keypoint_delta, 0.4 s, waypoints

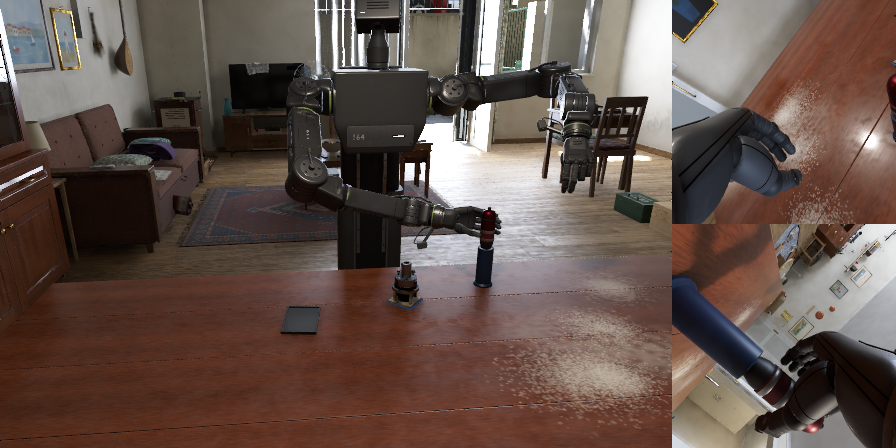R 371 441 1176, 57 4 -82, 82 6 57, 62, tips 12 3 105, 18 77 105, 3 77 105, -11 77 102, -24 79 90. L 545 320 1157, -1 100 0, 28 0 96, 17, tips 13 -25 104, 20 -54 106, 5 -54 105, -8 -34 55, -18 -33 50. Base. Camera 582, 0 33 94, 100 1 0

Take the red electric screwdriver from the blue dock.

R528503463497499497504500502t500500500i500500500m500501500r500500500l500500500 L500500500501500504499500496t500500500i500500500m500500500r500500500l500500500 B500500500
